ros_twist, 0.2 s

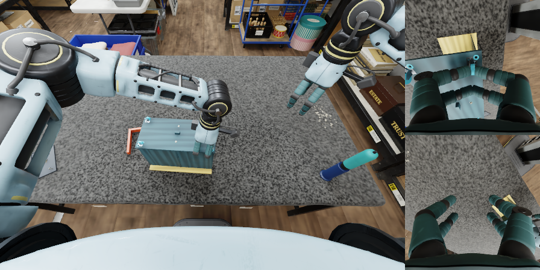R 452 -290 1099, 0 0 -100, -71 71 0, 56, tips 18 -36 131, 19 36 131, -19 36 131, -19 -36 131. L 381 -2 947, -5 13 -99, -98 19 8, 0, tips 19 7 108, 19 -8 109, -19 -5 107, -19 5 107. Base. Head 0 58. Camera 123 -1 1442, 53 0 -85, 0 -100 0

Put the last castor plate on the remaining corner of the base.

right_twist: {linear: {x: 0.000, y: 0.000, z: 0.000}, angular: {x: 0.00, y: 0.00, z: 0.00}}
right_gripper: {position: 0.056}
right_thumb: {thumb_x: 0.000, thumb_y: 0.000, thumb_z: 0.000}
right_index: {index_x: 0.000, index_y: 0.000, index_z: 0.000}
right_middle: {middle_x: 0.000, middle_y: 0.000, middle_z: 0.000}
right_ring: {ring_x: 0.000, ring_y: 0.000, ring_z: 0.000}
left_twist: {linear: {x: -0.008, y: 0.004, z: 0.000}, angular: {x: 0.00, y: 0.01, z: 0.16}}
left_gripper: {position: 0.000}
left_thumb: {thumb_x: 0.000, thumb_y: 0.000, thumb_z: 0.000}
left_index: {index_x: 0.000, index_y: 0.000, index_z: 0.000}
left_middle: {middle_x: 0.000, middle_y: 0.000, middle_z: 0.000}
left_ring: {ring_x: 0.000, ring_y: 0.000, ring_z: 0.000}
cmd_vel: {linear: {x: 0.000, y: 0.000}, angular: {z: 0.00}}
head: {pan: 0.00, tilt: 0.00}
